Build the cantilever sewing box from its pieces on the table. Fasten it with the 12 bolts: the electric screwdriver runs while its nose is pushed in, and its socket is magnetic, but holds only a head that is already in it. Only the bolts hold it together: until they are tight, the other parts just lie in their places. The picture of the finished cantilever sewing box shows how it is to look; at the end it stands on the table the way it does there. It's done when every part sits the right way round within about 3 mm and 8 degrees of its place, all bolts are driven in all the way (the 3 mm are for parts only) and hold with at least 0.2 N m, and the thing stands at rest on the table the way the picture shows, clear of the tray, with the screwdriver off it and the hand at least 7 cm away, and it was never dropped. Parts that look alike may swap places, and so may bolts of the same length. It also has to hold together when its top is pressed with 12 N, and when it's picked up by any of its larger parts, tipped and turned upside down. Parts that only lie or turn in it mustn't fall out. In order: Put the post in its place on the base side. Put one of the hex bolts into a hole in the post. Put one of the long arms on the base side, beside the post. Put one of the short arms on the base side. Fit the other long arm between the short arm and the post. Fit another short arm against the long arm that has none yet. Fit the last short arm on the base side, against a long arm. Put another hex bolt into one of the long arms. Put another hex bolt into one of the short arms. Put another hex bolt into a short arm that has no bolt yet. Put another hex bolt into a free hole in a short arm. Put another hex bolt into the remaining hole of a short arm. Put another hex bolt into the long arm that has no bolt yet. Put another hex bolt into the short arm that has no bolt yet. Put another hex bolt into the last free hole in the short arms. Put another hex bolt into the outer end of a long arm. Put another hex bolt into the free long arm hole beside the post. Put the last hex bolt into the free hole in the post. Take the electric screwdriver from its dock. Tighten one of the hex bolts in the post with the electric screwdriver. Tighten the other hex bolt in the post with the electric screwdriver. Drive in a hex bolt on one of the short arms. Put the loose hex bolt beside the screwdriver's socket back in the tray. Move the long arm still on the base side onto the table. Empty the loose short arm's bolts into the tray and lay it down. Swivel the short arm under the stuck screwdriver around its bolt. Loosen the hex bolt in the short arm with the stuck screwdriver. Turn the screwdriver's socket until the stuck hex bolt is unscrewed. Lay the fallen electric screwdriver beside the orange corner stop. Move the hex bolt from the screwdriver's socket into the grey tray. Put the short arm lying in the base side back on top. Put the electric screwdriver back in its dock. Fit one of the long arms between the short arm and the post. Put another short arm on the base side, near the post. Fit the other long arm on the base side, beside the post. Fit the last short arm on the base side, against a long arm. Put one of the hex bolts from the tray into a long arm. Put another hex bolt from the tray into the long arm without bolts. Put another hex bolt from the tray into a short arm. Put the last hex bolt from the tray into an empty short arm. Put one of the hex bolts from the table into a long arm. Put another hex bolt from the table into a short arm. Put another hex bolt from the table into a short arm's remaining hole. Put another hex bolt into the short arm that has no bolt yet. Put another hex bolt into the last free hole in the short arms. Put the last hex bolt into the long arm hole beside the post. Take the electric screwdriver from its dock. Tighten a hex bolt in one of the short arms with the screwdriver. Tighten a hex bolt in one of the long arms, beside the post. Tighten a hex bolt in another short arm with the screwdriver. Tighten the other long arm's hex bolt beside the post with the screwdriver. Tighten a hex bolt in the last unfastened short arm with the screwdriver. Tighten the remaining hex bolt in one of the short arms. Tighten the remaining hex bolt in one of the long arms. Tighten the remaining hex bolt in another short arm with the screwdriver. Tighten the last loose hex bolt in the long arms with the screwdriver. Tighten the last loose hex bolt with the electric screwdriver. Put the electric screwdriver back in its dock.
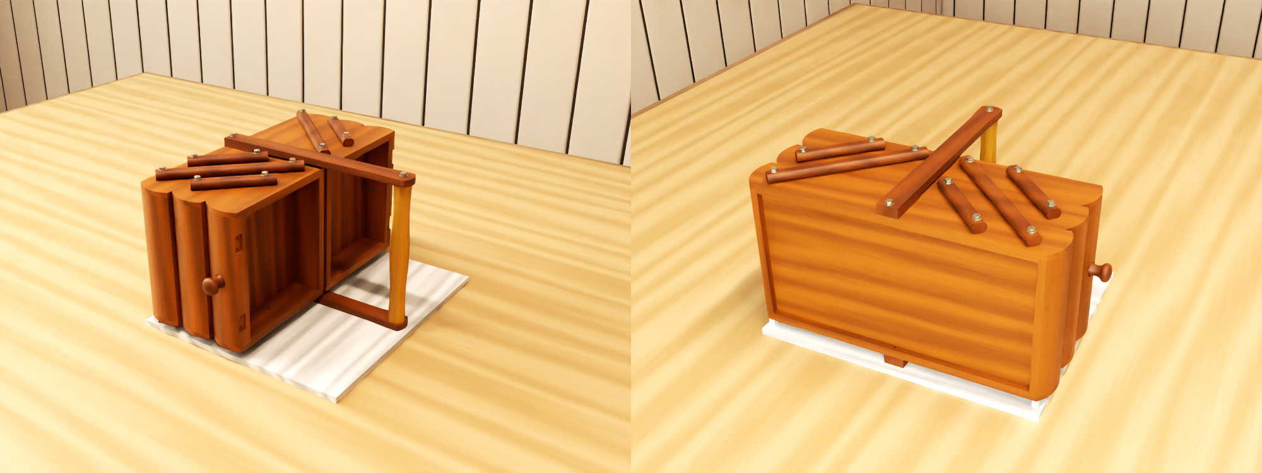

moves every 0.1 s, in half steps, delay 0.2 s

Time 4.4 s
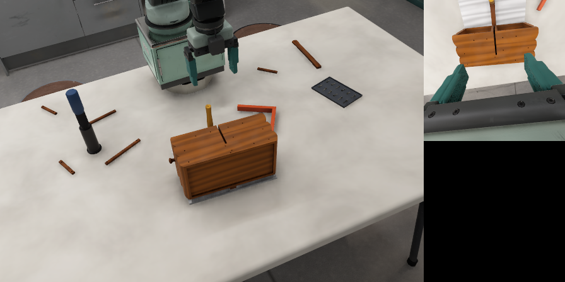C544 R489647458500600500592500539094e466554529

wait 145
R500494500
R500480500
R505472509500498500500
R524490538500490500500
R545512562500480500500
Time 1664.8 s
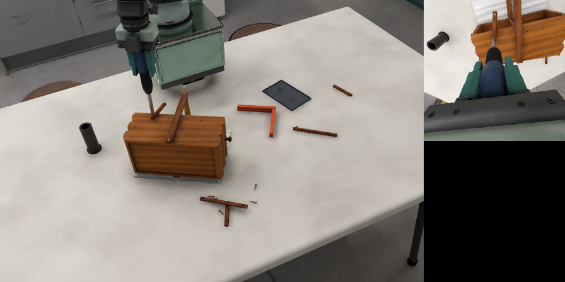C544 R443654475497600492598501482034e452546545

hold
hold
hold
hold
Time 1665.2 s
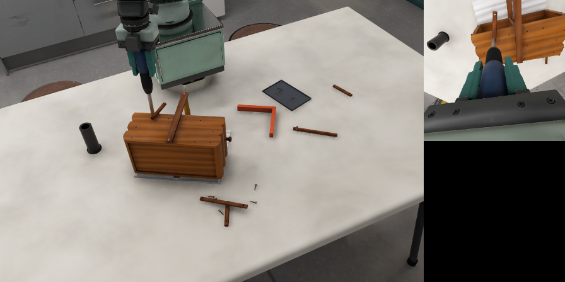C544 R443654475497600492598501482034e452546545

hold
hold
hold
hold
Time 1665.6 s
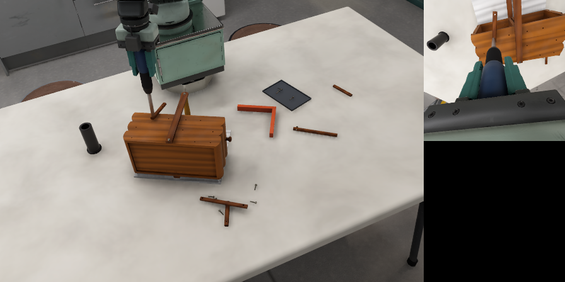C544 R443654475497600492598501482034e452547545

hold
hold
hold
hold
hold
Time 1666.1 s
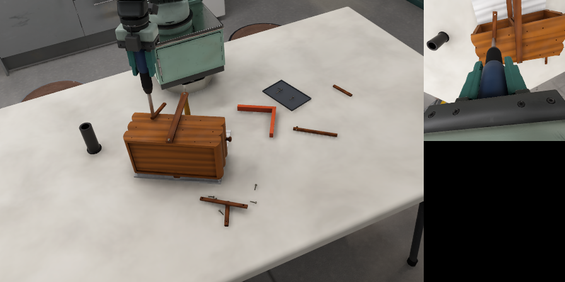C544 R443654475497600492598501482034e452547545

hold
hold
hold
hold
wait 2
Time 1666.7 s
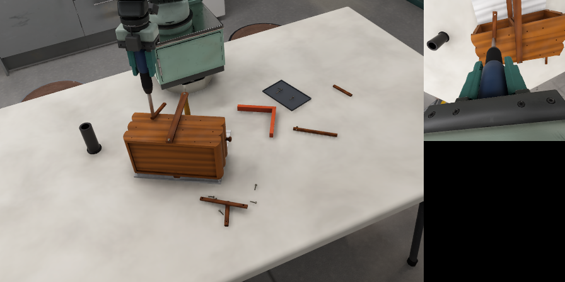C544 R443654475497600492598501482034e452546545

hold
hold
hold
hold
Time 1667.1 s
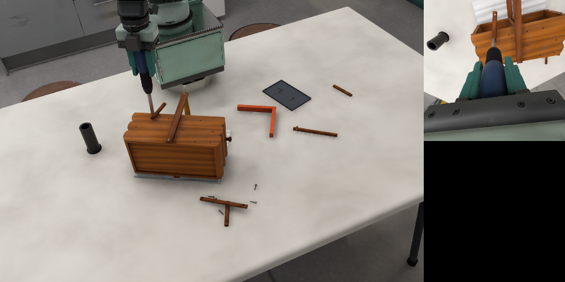C544 R443654475497600492598501482034e452546545

hold
hold
hold
hold
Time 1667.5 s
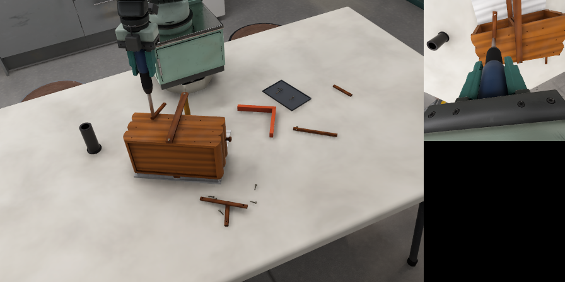C544 R443654475497600492598501482034e452546545

hold
hold
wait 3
R504516507
hold
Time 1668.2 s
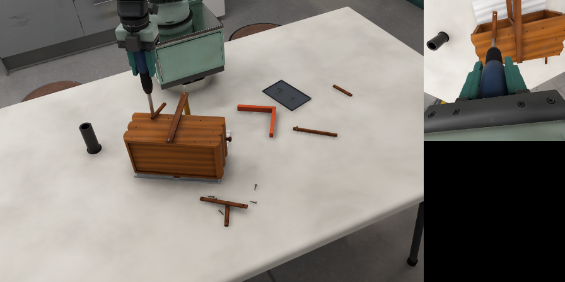C544 R443654475497600492598501482034e452546545

R504516507500500489500
hold
hold
hold
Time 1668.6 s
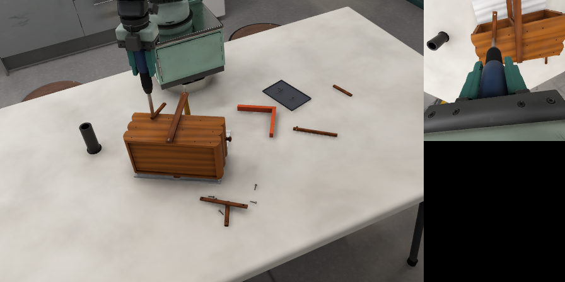C544 R443654475497600492598501482034e452546545

hold
hold
hold
hold
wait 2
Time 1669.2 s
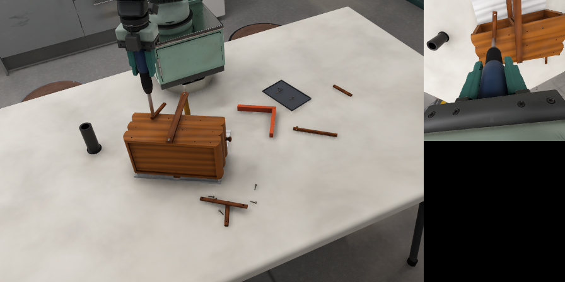C544 R443654475497600492598501482034e452546546

hold
hold
hold
hold
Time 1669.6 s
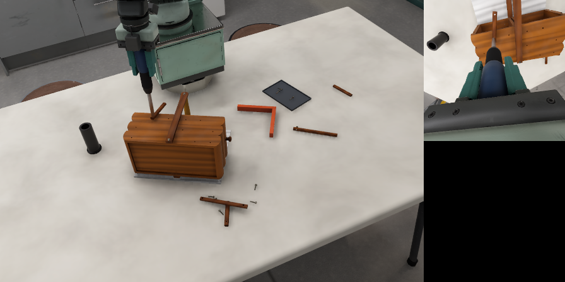C544 R443654475497600492598501482034e452546546

hold
hold
hold
hold
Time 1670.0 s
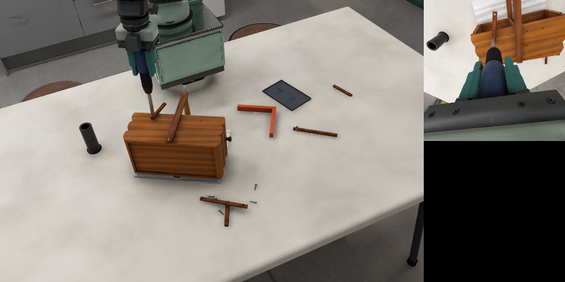C544 R443654475497600492598501482034e452546545

hold
hold
hold
hold
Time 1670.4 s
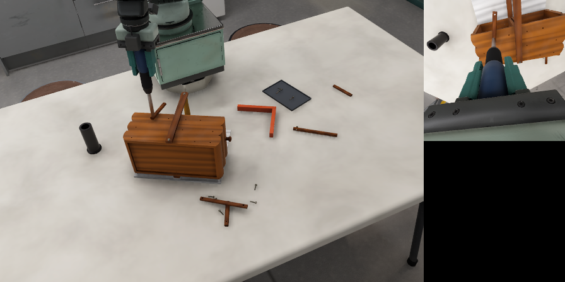C544 R443654476497600492598501482034e452546545

hold
hold
hold
hold
hold
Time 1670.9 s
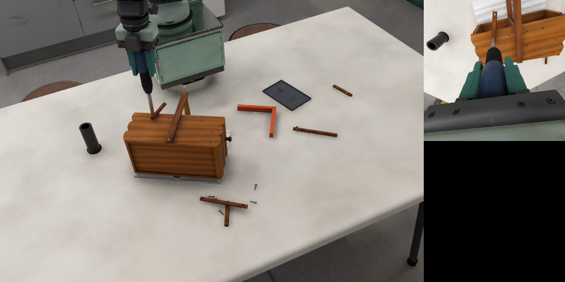C544 R443654476497600492598501482034e452546546

hold
hold
hold
hold
hold
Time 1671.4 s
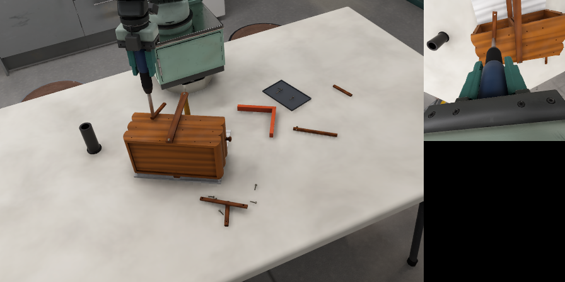C544 R443654476497600492598501482034e452546546

hold
R501516507
hold
hold
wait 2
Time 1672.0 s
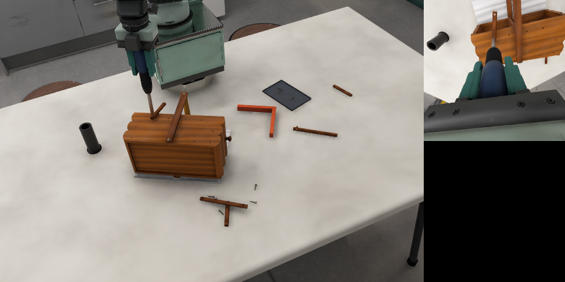C544 R443654476498600492598501482034e452546546

R504516507500500489500
hold
hold
hold
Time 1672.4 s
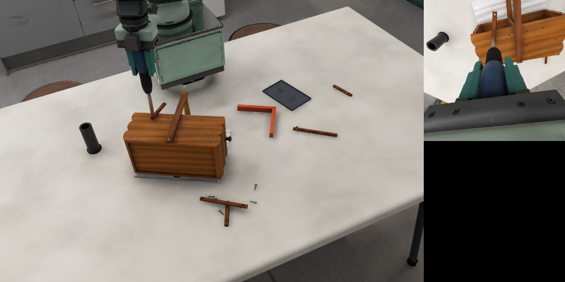C544 R443654476498600491598500482034e452546546

hold
hold
hold
hold
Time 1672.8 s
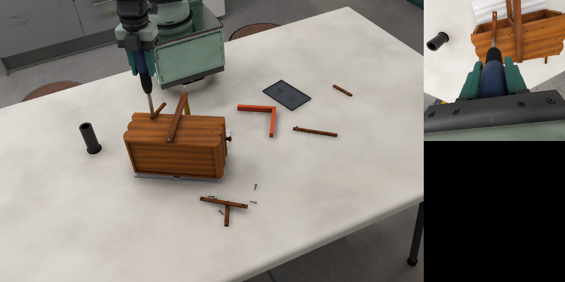C544 R443654476498600491598500482034e452546546

hold
hold
hold
hold
hold
